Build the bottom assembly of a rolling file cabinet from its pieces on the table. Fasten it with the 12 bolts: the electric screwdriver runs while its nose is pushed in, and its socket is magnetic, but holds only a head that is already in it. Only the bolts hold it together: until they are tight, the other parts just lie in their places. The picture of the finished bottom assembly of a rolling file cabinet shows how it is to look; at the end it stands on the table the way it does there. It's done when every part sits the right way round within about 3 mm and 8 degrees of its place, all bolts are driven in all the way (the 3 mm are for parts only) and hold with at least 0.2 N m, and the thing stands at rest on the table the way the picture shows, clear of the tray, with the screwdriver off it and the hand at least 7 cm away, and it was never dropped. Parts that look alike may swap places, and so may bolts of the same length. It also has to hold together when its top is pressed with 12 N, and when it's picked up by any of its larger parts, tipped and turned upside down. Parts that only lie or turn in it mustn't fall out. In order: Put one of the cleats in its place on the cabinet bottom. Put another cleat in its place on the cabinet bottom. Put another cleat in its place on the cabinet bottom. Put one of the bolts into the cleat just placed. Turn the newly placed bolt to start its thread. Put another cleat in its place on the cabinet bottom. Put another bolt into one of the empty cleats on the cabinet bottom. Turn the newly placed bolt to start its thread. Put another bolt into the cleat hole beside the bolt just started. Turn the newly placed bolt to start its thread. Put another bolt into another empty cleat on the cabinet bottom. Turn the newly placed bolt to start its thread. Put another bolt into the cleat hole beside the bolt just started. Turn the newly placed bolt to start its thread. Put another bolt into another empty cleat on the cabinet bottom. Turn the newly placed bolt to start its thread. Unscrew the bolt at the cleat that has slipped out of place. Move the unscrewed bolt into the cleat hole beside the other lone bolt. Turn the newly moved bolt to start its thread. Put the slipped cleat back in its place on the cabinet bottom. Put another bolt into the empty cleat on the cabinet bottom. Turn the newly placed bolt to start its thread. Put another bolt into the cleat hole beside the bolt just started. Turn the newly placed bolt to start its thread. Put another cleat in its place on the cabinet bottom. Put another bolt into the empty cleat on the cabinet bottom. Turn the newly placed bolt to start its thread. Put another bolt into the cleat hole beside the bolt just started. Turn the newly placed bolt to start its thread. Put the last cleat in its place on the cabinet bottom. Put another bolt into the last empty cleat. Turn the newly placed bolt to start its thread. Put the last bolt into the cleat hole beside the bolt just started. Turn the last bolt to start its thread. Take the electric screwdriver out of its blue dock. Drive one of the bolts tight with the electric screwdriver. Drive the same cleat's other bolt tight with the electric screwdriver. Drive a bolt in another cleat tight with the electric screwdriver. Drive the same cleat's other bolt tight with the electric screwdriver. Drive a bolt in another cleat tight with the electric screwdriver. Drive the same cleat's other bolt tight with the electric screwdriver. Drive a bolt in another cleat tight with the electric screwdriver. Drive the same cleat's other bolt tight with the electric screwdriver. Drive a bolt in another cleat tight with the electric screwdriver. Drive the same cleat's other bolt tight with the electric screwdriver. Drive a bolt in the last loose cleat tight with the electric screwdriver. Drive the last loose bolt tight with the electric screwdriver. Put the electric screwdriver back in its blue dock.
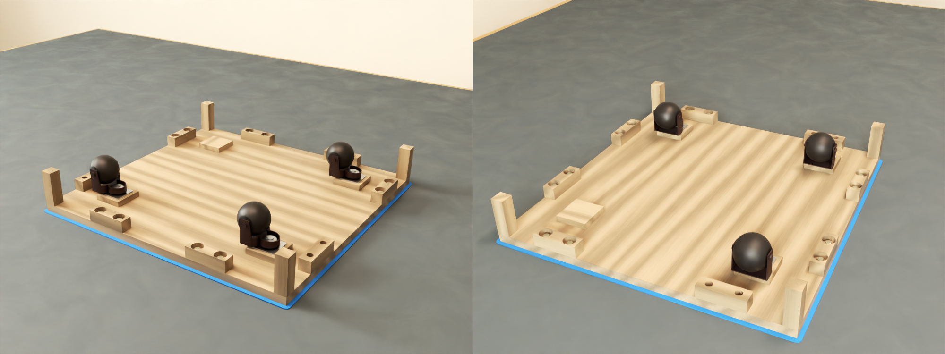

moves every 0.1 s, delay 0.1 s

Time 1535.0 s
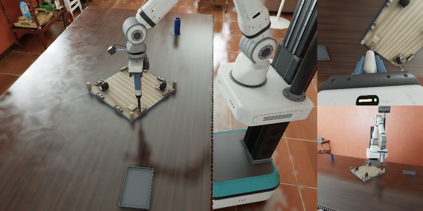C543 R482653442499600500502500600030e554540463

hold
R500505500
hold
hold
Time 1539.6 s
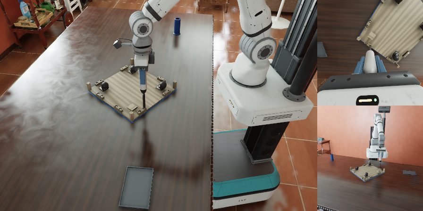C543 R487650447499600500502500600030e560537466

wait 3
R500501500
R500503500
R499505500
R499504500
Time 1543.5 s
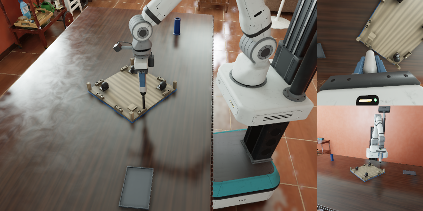C543 R487653447499600500502500600030e558538466

R500505500
hold
hold
hold
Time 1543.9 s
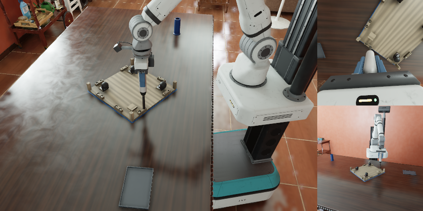C543 R487653447499600500502500600030e558538466

hold
hold
hold
hold
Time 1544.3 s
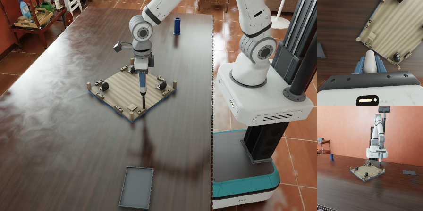C543 R487653447500600500502500600030e558538466

R501504500
hold
hold
R500505500
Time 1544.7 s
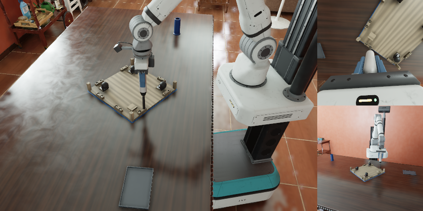C543 R487654447499600500502500600030e558538466

hold
R500504500
hold
hold
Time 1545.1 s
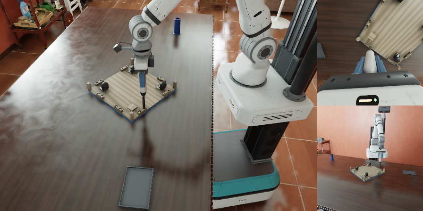C543 R487654447499600500502500600030e558538466

hold
R500505500
hold
hold
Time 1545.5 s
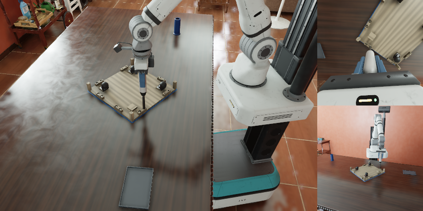C543 R487654447499600500502500600030e557538466

hold
hold
hold
hold
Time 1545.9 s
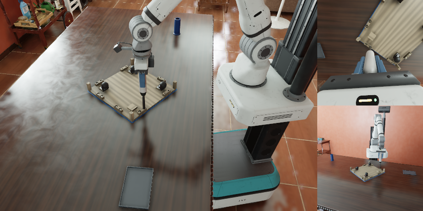C543 R487654447499600500502500600030e557538466

R500505500
hold
hold
hold
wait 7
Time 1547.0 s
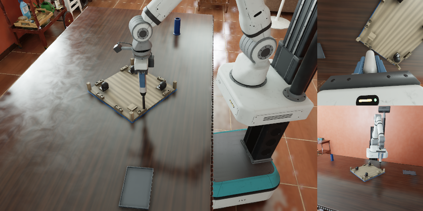C543 R487654447499600500502500600030e557538466

hold
hold
hold
hold
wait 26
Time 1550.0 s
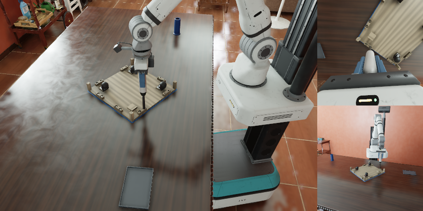C543 R487654447499600500502500600030e557538466

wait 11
R501502500
R501497500
R501492500
R500487500
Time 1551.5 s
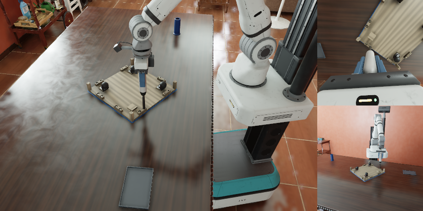C543 R487653447499600500502500600030e559537466

R500480500
R500476500
R502476505
R508478517500497499500
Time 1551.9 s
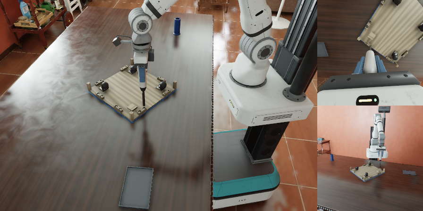C543 R487645447499600500502500600030e563535467

R513483531500494499500
R517489541500492500500
R519494546500492500500
R520497547500491500500
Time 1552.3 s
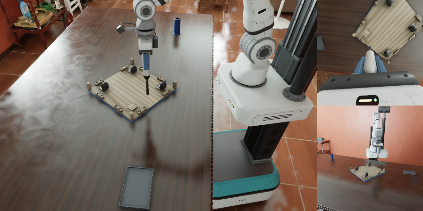C543 R492639461500600499492501600030e572531474

R520498547500491500500
R520499546500491500500
R520501545501491500500
R519504543501492500500
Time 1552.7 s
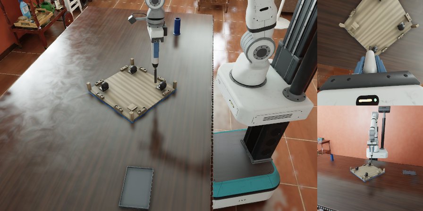C543 R501638481500600498479502598030e580529479

R517508538501493500500
R513511532501494500500
R509514524501495499500
R505517515
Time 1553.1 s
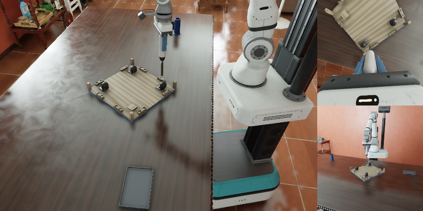C543 R507642496500600499470501595030e581529482

R503516507500499500500
R501512503
R500507501
hold
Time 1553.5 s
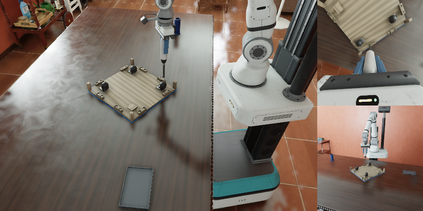C543 R508649499500600499468501595030e577530483

hold
hold
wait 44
R501500500
R501502500
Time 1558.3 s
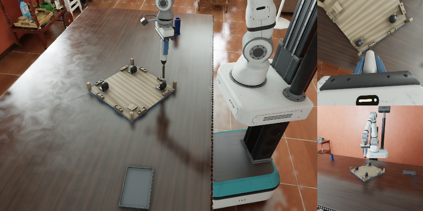C543 R508649499500600499468501595030e577530483

R500503500
R500503499
R500503499
R500503500
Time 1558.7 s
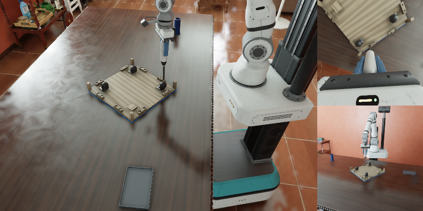C543 R508651499500600499468501595030e576530483

R500503500
R500504500
hold
hold
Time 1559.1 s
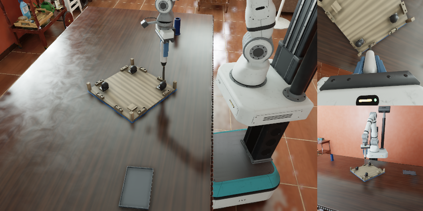C543 R508652499500600499468501595030e576530484

R501503501
hold
R501503500
hold
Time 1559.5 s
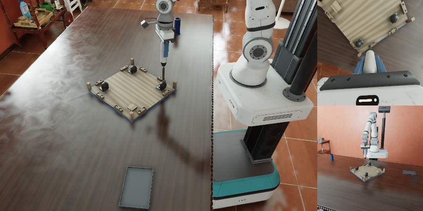C543 R508652499499600499468501595030e575530484

hold
hold
hold
hold
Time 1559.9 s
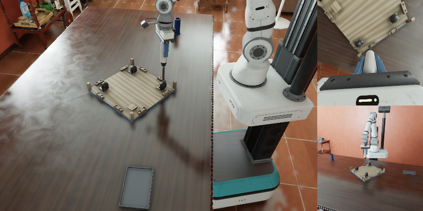C543 R508652499499600499468500595030e575530484

hold
hold
hold
hold
R501503500
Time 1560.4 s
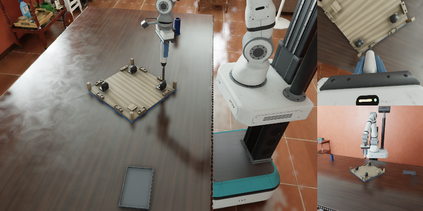C543 R508652499499600499468500595030e575530484

hold
R500503500
R500503500
R501504500
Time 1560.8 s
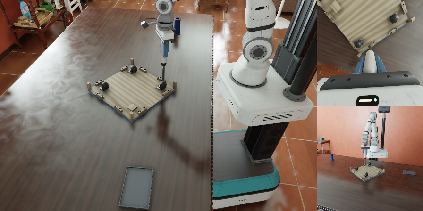C543 R508652499500600499468501595030e575531484

hold
hold
hold
hold
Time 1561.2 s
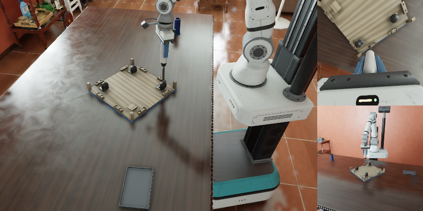C543 R508653499499600499468500595030e575531484

R500504500
hold
R501503500
R501503500
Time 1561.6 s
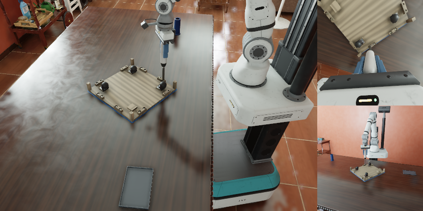C543 R508653499500600499468501595030e575531484

hold
hold
hold
R501504500
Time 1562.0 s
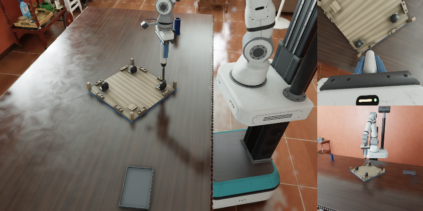C543 R508653499499600499468500595030e575531484

hold
hold
hold
hold
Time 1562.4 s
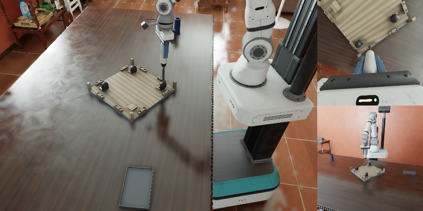C543 R508653499499600499468500595030e575531484

hold
R501504500
hold
hold
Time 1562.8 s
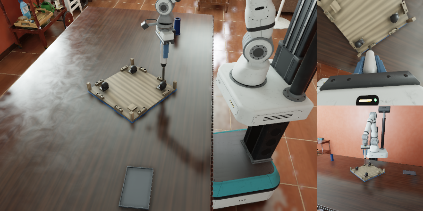C543 R508653499499600499468500595030e574531484

hold
hold
R501504500
hold
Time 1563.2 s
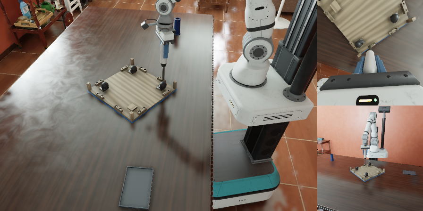C543 R508653499499600499468500595030e574531484

hold
hold
R501504500
hold
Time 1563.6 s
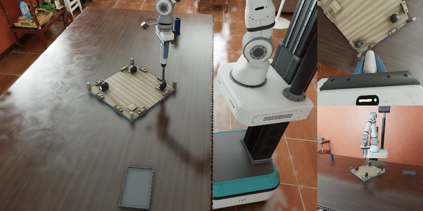C543 R508654499499600499468500595030e574531484

hold
hold
hold
R501504500
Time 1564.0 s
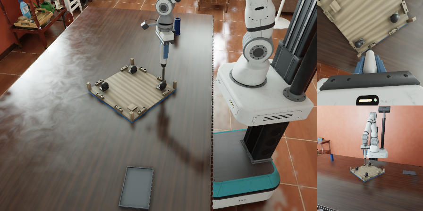C543 R508654499499600499468500595030e574531484

hold
hold
hold
hold
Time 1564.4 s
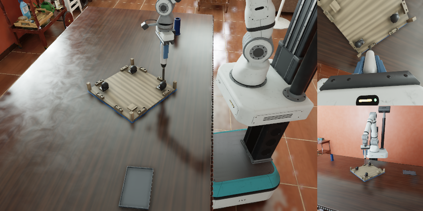C543 R508654499499600499468500595030e574531484

hold
hold
hold
hold
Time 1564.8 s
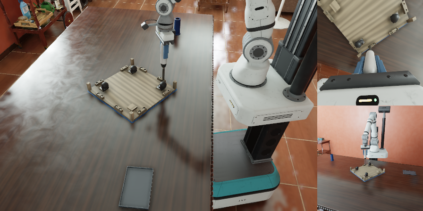C543 R508654499499600499468500595030e574531484

hold
hold
R501504500
hold
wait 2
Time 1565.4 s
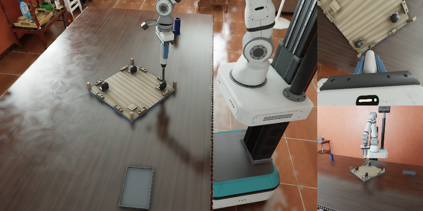C543 R508654499499600499468500595030e574531484

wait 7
R501499500
R500494500
R499490501
R497487504
R493490508
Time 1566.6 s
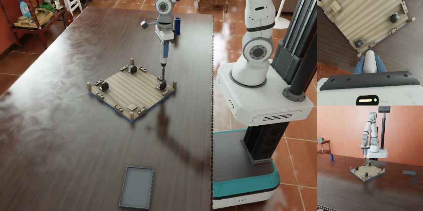C543 R508651499500600499468501595030e576530484

R489497511
R489500509
R493500506
R497500503
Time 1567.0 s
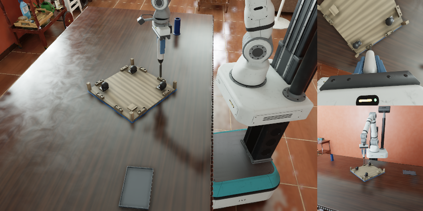C543 R504650503500600499468501595030e573531485

hold
hold
hold
hold
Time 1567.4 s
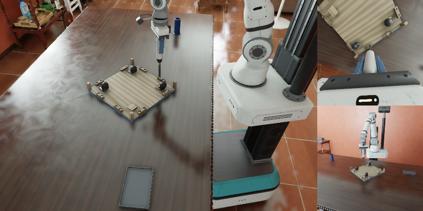C543 R503650503500600499468501595030e572532485

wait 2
R500501499
R500503499
R500503500
R500503500
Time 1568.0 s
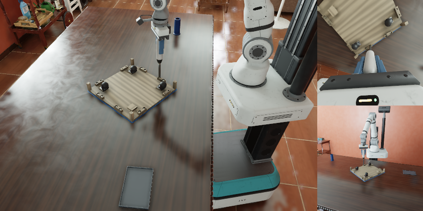C543 R503651503500600499468501595030e572532485

R500504500
hold
R500503500
R500503500
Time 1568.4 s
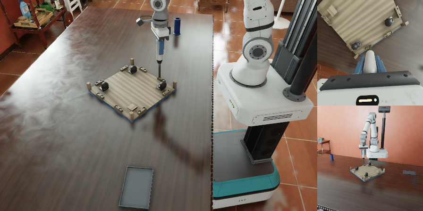C543 R503651503500600499468501595030e571532486

R500504501
hold
hold
R500504500
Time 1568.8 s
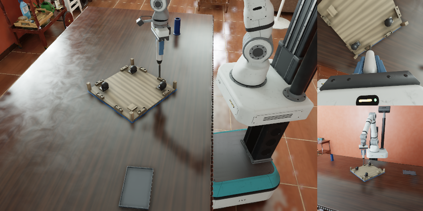C543 R503652503500600499468501595030e571532486

hold
R501504499
hold
hold
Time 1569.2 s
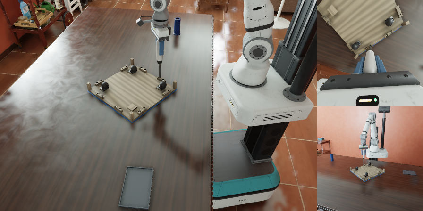C543 R503652503500600499468501595030e571532486

hold
R501504500
hold
hold
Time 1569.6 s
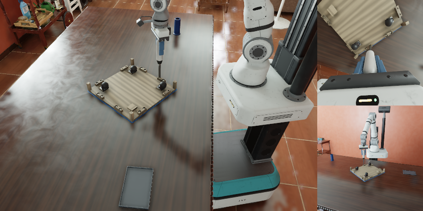C543 R503652503500600499468501595030e571532486

R501504500
hold
hold
R501505501
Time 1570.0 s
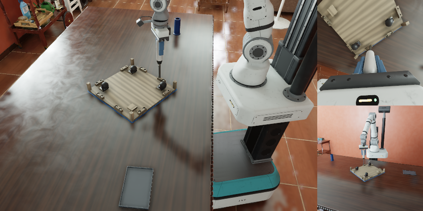C543 R503652503499600499468501595030e571532486

hold
R501504499
hold
hold
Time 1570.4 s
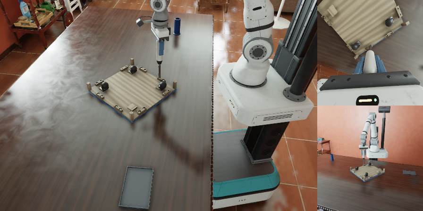C543 R503652503499600499468501595030e571532486

hold
hold
R500505500
hold
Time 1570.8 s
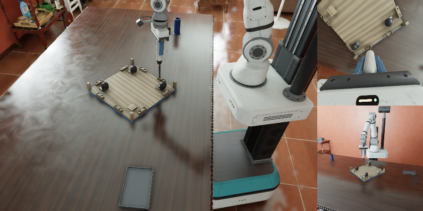C543 R503652503500600499468501595030e571532486

hold
hold
hold
R500504500
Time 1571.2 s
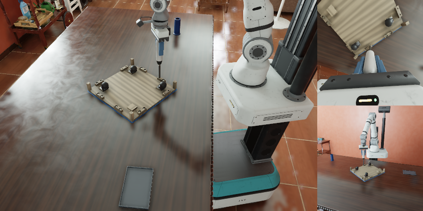C543 R503653503500600499468501595030e570532486

hold
R500504500
hold
hold
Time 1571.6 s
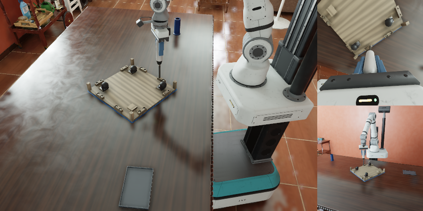C543 R503653503500600499468501595030e570532486

R500504500
hold
hold
R500504500
